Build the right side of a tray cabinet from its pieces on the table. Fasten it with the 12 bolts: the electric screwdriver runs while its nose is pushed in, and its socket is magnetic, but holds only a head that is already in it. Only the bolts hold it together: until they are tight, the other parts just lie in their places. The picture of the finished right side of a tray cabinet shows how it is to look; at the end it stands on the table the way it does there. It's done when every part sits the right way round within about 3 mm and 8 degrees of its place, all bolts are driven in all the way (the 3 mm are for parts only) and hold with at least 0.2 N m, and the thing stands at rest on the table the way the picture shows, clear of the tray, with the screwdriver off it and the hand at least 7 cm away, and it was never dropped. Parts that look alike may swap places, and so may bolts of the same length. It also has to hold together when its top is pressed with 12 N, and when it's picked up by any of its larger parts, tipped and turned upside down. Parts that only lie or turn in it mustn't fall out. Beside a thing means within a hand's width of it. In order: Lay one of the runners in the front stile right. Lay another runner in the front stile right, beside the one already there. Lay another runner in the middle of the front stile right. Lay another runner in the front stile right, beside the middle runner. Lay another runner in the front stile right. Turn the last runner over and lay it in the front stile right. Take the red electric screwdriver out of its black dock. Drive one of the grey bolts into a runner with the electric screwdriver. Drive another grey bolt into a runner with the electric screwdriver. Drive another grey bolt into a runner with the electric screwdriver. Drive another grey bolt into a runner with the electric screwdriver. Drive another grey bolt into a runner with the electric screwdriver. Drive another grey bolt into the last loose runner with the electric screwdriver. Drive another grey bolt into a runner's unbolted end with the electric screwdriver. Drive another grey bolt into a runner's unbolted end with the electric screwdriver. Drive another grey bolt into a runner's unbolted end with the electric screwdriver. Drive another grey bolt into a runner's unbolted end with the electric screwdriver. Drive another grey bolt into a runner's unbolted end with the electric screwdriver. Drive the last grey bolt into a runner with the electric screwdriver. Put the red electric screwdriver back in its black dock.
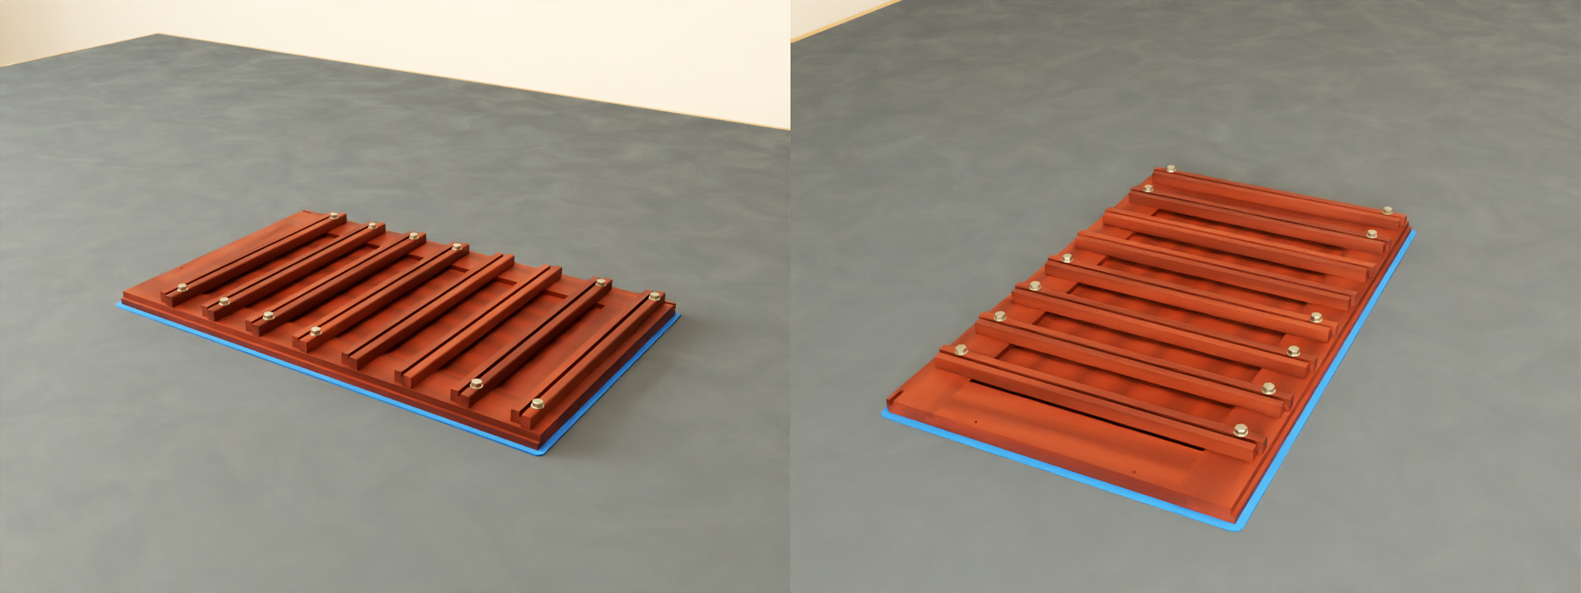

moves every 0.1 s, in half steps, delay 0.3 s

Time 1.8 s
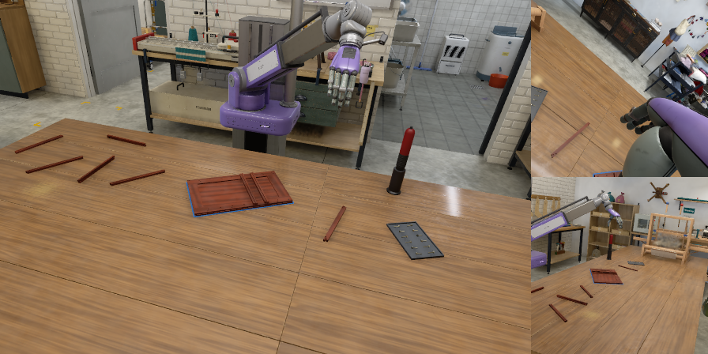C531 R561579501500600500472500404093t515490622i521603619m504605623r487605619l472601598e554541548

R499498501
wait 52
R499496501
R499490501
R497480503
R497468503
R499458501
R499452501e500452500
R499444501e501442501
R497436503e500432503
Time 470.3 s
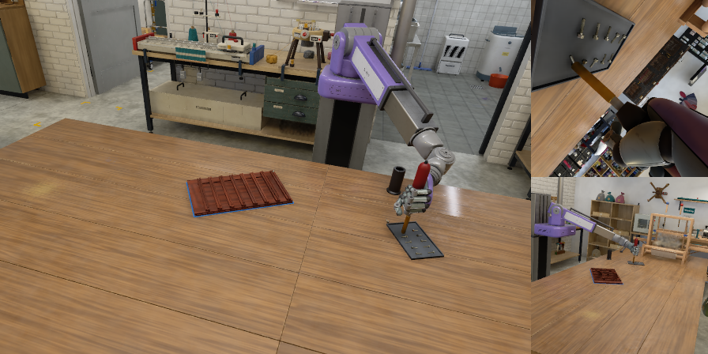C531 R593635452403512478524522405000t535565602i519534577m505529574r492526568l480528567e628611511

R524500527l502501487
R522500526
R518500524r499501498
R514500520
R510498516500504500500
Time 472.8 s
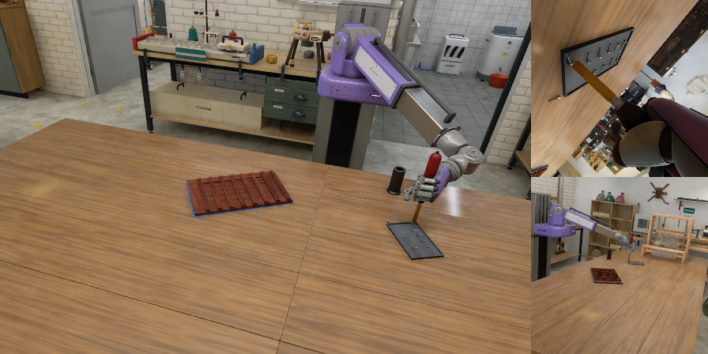C531 R605633468401511513489522403000t535565602i519533576m505529574r492526568l480528567e648609510

Rl501501487
R499498501
hold
Rt498502499l502501487
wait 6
Rt498503499r500501498
hold
hold
Rl502501486
Rt498503498i500499497
hold
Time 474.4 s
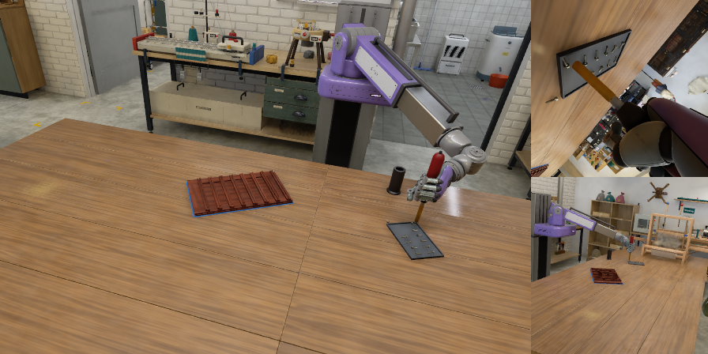C531 R606633468401511513489522403000t534566601i519532576m505529574r492526568l480528567e648609510

hold
Rr500500498
Rt498502498
Ri501498497
Ri501498496
Rr500499497
Rt499501500i501498495l503501486
hold
Rt500500501i501497495
Ri501497494r500500498l502501486
hold
R496496504499506499500
R494496508499518499500i500498493
R491498511500528497500
R490498513500534497500
R488498511499538499500
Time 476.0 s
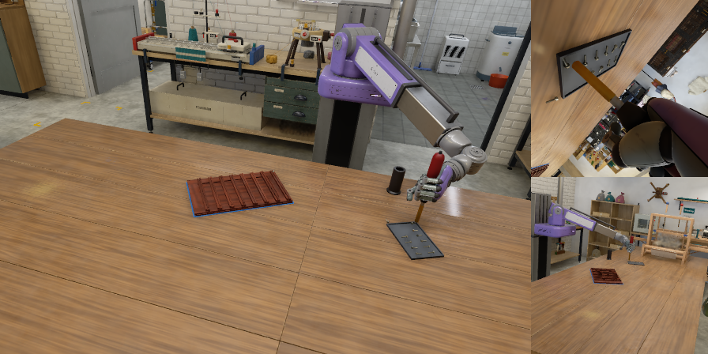C531 R605633468402511516487522403000t536564603i519531575m505529574r492526568l480528566e648610508

R487498512500538500500i500499493
R491502508500528500500i500499492
R494508506500516497500
R499508504l501501487
R503504506
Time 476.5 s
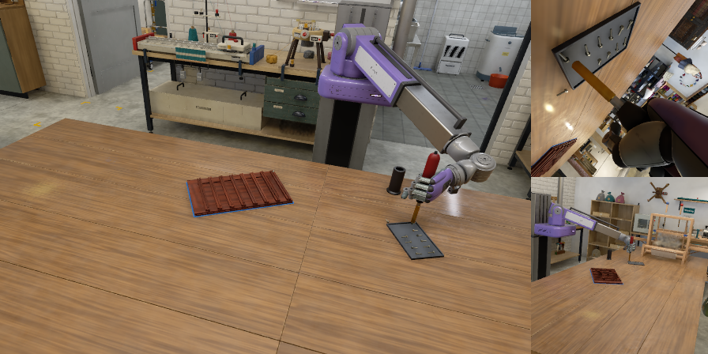C531 R603633472411511543460522411000t536564603i519531575m505529574r492526568l480528566e649611497

R506498506
R506496506l502501487
R504492504i501499492
R504488504r499500499
R507486507
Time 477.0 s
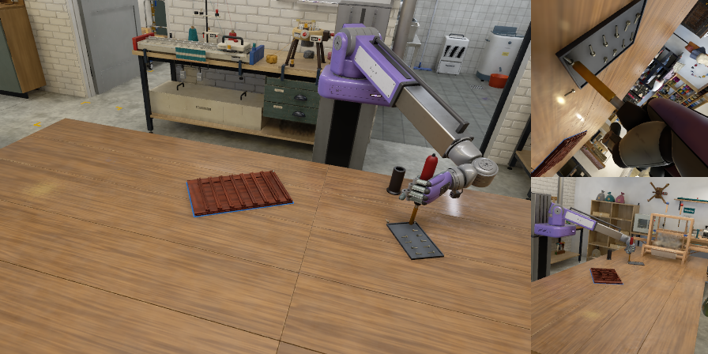C531 R603635473413512547456522413000t535564603i519532574m505529574r492526568l480528566e650612496

R510486507
R511488509
R513492507
R510496507i500498491r500500498
R506498506500500500500
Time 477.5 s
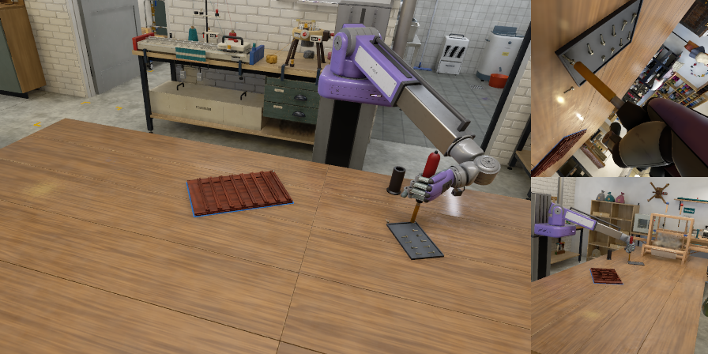C531 R605633474413512547456521413000t535564603i519532574m505529574r491526568l480528566e651610497

hold
R499494501
R497492500
R496488501
hold
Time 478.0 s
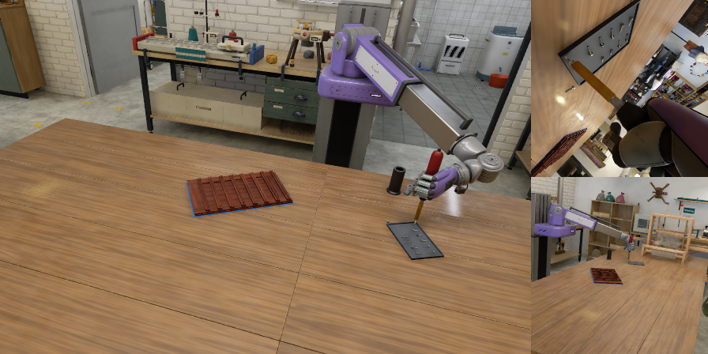C531 R607632475413512547456521413000t535564603i519531574m505529574r491526568l480528566e653609497

hold
R499496501
Rr501500498
Rl503501486
hold
Ri501499491r500500498
hold
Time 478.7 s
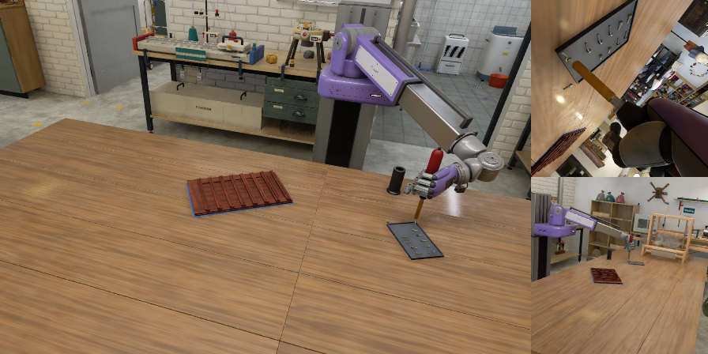C531 R607631475413511547456521413000t535564603i519531574m505529574r492526568l481528566e652608497

hold
Rr499500498
Rl502501487
R499496501499498499500
R500496500499492499500
R500498497500482497500l502501487
R501498496500474497500
R500498494499468499500l501501487
R499498493499464499500
R496498493499464499500
R494496494499468499500l502501487
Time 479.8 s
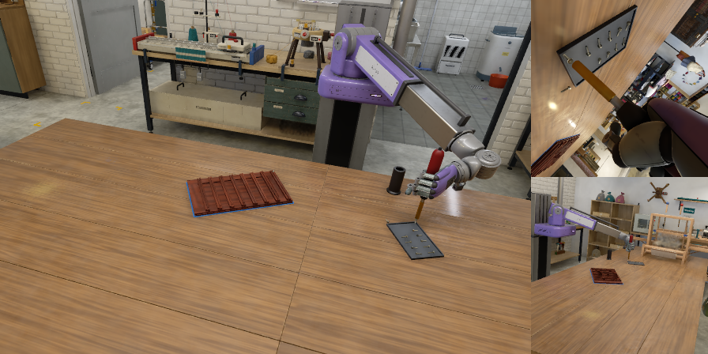C531 R607631473407512536467522408000t536564603i519532574m505529574r492526568l480528566e652608504

R494496494499474499500
hold
R497496500499494499500
hold
hold
